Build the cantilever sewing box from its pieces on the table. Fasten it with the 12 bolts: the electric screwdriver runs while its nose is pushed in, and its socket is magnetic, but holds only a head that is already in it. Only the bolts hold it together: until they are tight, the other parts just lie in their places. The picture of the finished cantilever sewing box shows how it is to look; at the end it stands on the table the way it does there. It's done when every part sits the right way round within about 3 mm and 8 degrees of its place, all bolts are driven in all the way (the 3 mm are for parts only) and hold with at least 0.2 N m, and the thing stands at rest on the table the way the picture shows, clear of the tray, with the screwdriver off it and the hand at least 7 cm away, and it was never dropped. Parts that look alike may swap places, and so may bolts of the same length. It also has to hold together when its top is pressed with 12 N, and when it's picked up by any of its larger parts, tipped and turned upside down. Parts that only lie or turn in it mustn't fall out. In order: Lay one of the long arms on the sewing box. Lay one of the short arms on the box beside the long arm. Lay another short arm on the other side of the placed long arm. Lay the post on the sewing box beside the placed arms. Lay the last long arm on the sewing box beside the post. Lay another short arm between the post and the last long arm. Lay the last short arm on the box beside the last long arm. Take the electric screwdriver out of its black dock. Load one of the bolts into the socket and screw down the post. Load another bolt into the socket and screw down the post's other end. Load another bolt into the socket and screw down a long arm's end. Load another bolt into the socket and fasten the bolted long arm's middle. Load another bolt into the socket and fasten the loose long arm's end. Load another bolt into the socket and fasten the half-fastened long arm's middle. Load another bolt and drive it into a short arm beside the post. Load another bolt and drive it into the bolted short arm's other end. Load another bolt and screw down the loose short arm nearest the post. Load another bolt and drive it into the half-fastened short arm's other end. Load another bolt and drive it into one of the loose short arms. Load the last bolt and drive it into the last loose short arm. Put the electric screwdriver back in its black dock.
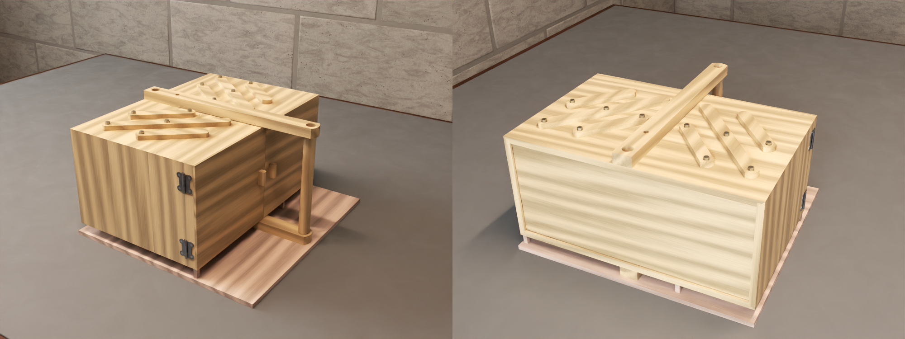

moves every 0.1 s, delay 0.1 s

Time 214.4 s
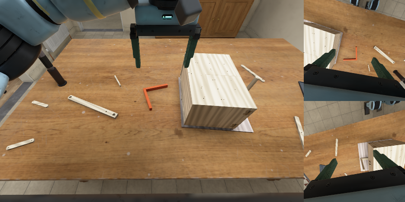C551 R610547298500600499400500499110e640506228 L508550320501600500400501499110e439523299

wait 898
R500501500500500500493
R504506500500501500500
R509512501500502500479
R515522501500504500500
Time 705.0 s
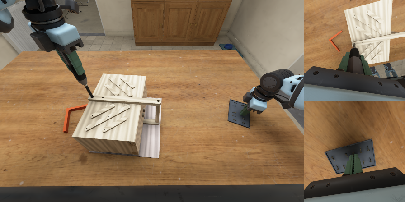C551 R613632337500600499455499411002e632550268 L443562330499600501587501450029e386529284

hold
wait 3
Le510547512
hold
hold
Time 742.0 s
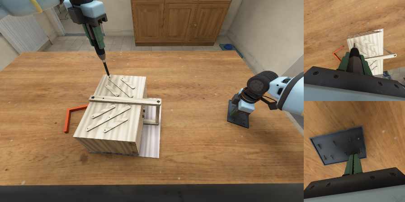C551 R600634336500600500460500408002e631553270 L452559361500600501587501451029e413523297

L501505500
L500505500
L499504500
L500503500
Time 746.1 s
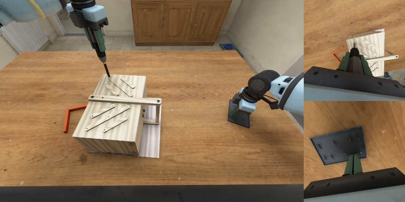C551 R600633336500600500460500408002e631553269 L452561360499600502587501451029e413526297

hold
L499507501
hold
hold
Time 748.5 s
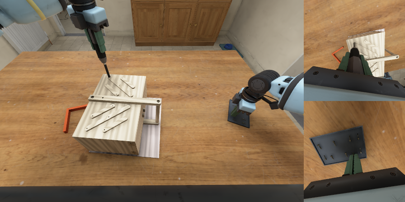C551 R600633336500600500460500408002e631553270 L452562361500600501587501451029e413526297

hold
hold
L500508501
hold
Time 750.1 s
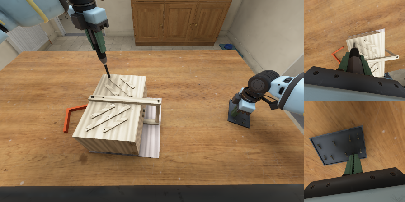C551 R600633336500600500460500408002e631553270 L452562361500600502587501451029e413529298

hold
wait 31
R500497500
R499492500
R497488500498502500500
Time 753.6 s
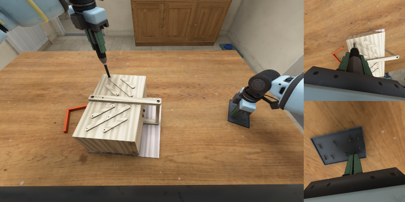C551 R600632336500600500460500408002e631553269 L452562361500600502587501451029e413529298

R494485499496505499500
R489485497494508497500
R485488496492511496500
R482491495491513496500
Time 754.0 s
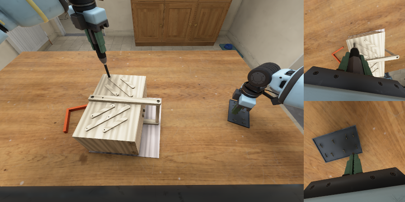C551 R597626334503600494452496412002e630551271 L452562361500600502587501451029e413529298

R481492494490514496500
R481491494489515495500 L500504501
R481491495489515495500 L500499501
R481490495490514496500 L500490501e502491499
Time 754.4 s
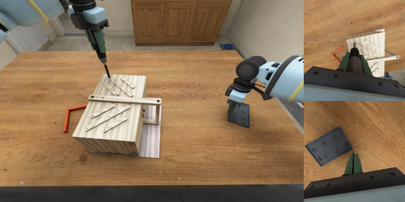C551 R589622332506597478434487426002e624550278 L452562361500600501587501451029e413528298

R480490495490514496500e483496516 L499481500e503482497
R480490494490515495500 L504474496501500499500e501478495
R480489494490515495500 L512473490502500498500
R481495492489514496500 L521488482502500497500
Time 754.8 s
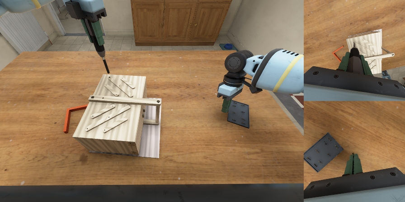C551 R581618330506593463419483445002e617550285 L453555360501600502587500451029e414523297

R481493493489514496500 L529494475504500496500
R480489494490515496500 L535496469505500495500
R480489493490515496500 L537499465505500495500e489500496
R480490493490514496500 L537500466504500494500
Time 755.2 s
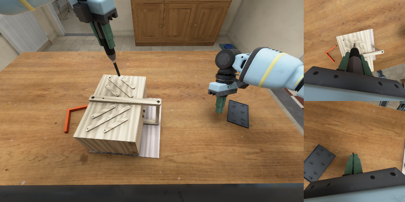C551 R572615327502585447408481467002e610551290 L466553349507599508587498451029e410523296

R480491493490514496500 L538501467504500494500
R479492493490515495500 L538502467504500494500
R479490493490515495500 L537500468505500494500
R479490494490514496500e490497508 L537500468505500494500
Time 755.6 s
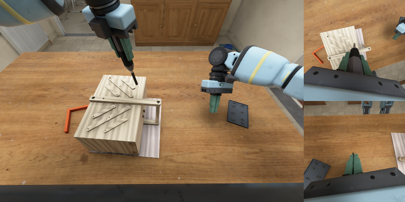C551 R563611324495576436402485490002e604552293 L482554335515598515587495450029e408524295

R479490494489514496500 L537500467504501494500e510496502
R478490495489515496500e491499506 L537499467504501494500
R478488495490515496500 L539496468505500494500
R478488496491515496500 L539496468506500494500
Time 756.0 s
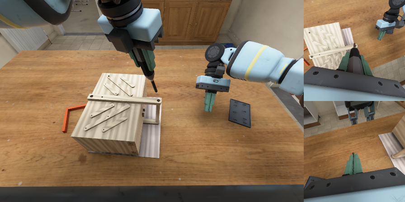C551 R554603321484566427401492514002e600550295 L498551320523595522586491449029e412520295

R478494494489515495500 L537502467504500495500
R479491496490515496500 L534501470504500495500
R479491496490514496500 L530505474504500495500
R479491496490514496500 L523509484
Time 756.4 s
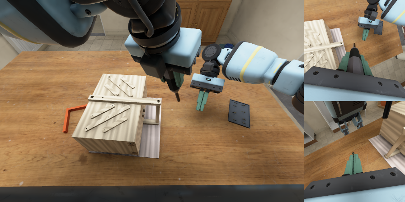C551 R545600319472556422407502535002e597550296 L514553307530591529585488449029e421517297

R479492496491513496500 L516513494501500498500
R483494497493511497500 L509512501
R488495499495508498500 L505509502
R494497500497504499500 L502504502
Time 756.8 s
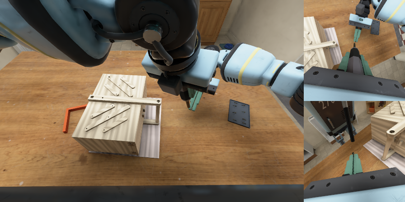C551 R537597318461549422415512550002e597552296 L520558304532590530585487449029e427518298

R498499499
hold
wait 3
L500500500
hold
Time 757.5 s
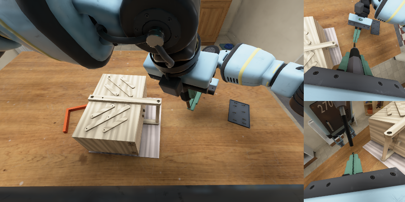C551 R536596318460548422416514552002e597552296 L521559305532590530585487449029e428519299

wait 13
L500499500
L502503502
L504507504
L505508504
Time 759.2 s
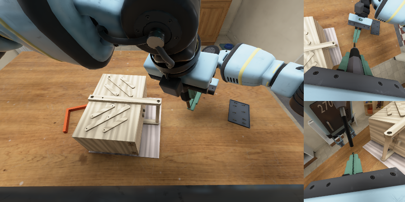C551 R536596318460548422416514552002e597552296 L521559305532590530585487449029e428519299

L503505503
R500499500 L502502501
hold
hold
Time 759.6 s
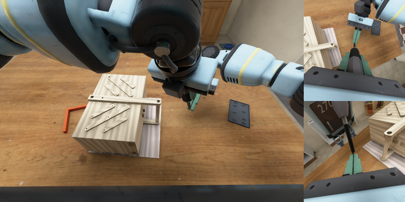C551 R536596318460548422416514552002e597552296 L523562307532590530585487449029e429521300

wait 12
L500500500
L501502501
L501503501
L502504501
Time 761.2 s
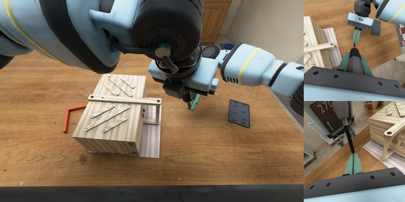C551 R536596318460548422416514552002e597552296 L523562307532590530585487449029e429521300

L502504501
L501503501
L501503501
hold
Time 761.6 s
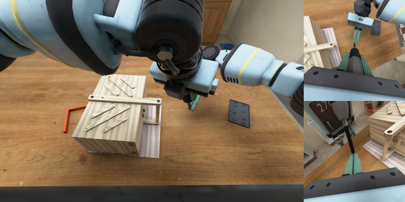C551 R536597318460548422416514552002e597552296 L523563307532590530585487449029e430522300

L501503501
L501503501
L501503502
hold
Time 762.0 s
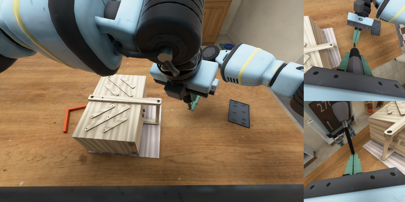C551 R536597318460548422416514552001e597552296 L523564307532590530585487449029e430522300

L501503501501500500500
L501503501
L501503501
L500503502
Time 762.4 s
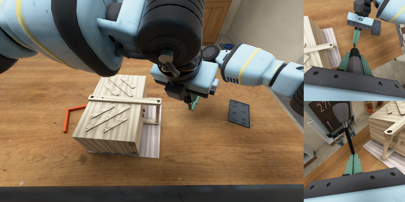C551 R536597318460549422416514552001e597552296 L524564307532590531585487449029e430522300

L500503502
L500503501
L501503501
L501504501
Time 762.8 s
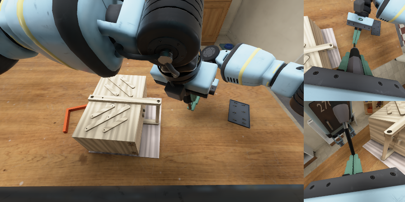C551 R536597318460548422416514552001e597552296 L524565307533589531585487449029e430523300

hold
L499500500
L498498500
L499498500
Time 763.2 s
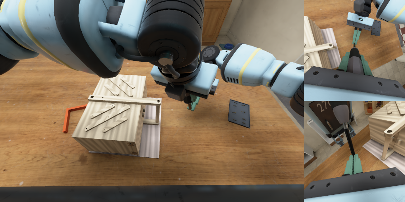C551 R536597318460548422416514552002e597552296 L524565307532589531585487449029e430523300

hold
hold
hold
Le507538507
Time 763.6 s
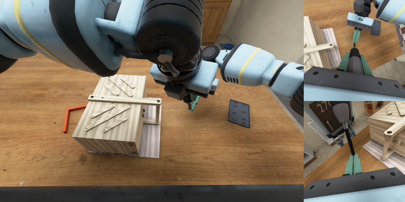C551 R536597318460548422416514552001e597552296 L524564307532590531585487449029e430522300

hold
hold
hold
hold
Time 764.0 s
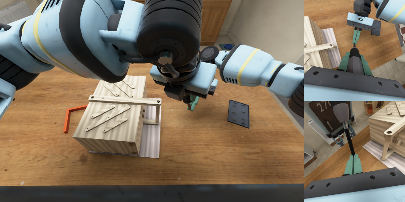C551 R536598318460548422416514552002e597552297 L524565308532590531585487449029e432533302

hold
hold
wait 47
R500499500500500500516
hold
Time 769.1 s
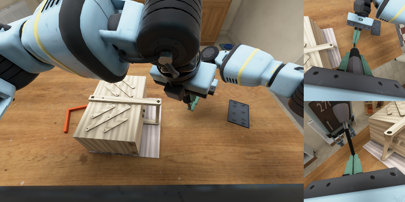C551 R536597318460548422416514552003e597552297 L523565308532590531585487449029e432533302

hold
hold
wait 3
L499497499
R500500501 L498494498
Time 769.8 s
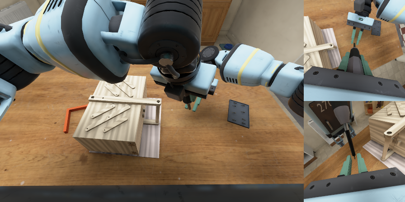C551 R536597318460548422416514552018e597552297 L524565308532590531585487449029e432533302

R501498504 L497490497
R503495507 L495487496
R506493510 L493484495
R507493512 L491484497
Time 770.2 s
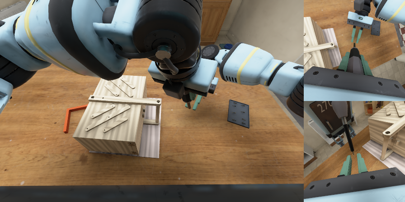C551 R536596320460548422416514552018e596552297 L522562307532590531585487449029e431531302

R510496512502497501500 L486485504498500502500
R513500511504494502503 L479487512497500503500
R517504509507490503500 L471488521496500505500
R520508508509487504496 L466490528495500506500
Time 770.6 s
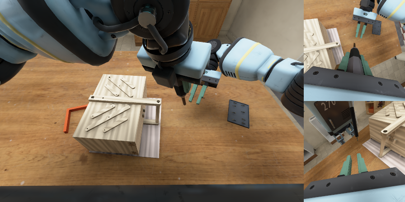C551 R541595325462550422413511549018e592551299 L516556308530591529585488449029e427528301

R522510507510486504500e495492503 L464491530494500507500
R524511507510485504497 L463493530494500507500
R524509508510485504500e498491502 L461492530494500507500
R523510508510485504500 L460492530494500507500
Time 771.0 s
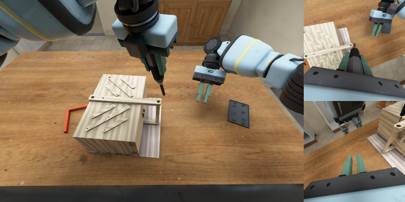C551 R550598328474559423405499531014e590549299 L501552320521596520586492449029e419527299

R522509508511485505500 L461492529494500506500e487485493
R522509508511485505500e504496499 L463492529495500506500e489477491
R522510508510485504503 L463492530495500507500e494477492
R522514507510485504497 L463495528494500507500e499483494
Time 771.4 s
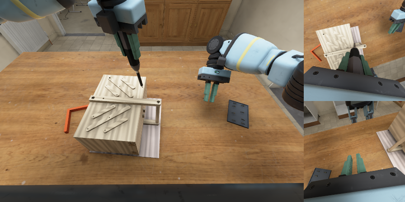C551 R560603332486569429401489508014e591547300 L484549333512599511586495450029e413522297

R523509510511485505500e511494497 L466492526495500506500e501480494
R523509508510485504500 L469498522496500506500
R522509509510485504500 L478505516497500504500e502495499
R522513509510485504500 L486513511498500503500
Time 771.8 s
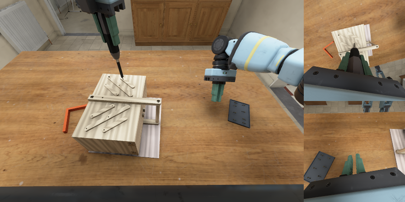C551 R570606335497578438403483484011e595545298 L469546344502600503587499450029e413514294

R522510509511486505500 L494511505
R523509508511486505500 L498508501
R522509508510485504500 L500505499
R521509510510485504500
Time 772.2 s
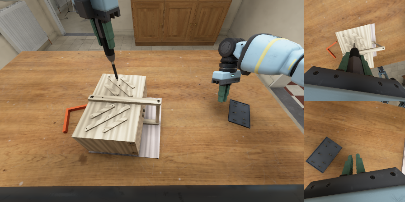C551 R579611339503587450410481461011e602544295 L465551347500600501586501450029e413515294

R520509511511486505500
R521510510511486505500
R521510509510485504500e516497489
R521509508510485504500
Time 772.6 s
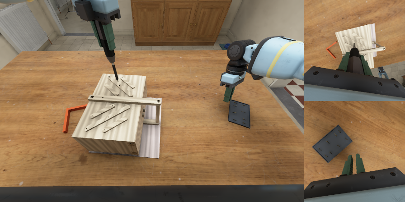C551 R588615343506594466422483439011e609544291 L465552347500600501587501450029e413516294

R521509509511485505500
R521510509510485505500
R520509509510486504500
R519508510511486504500
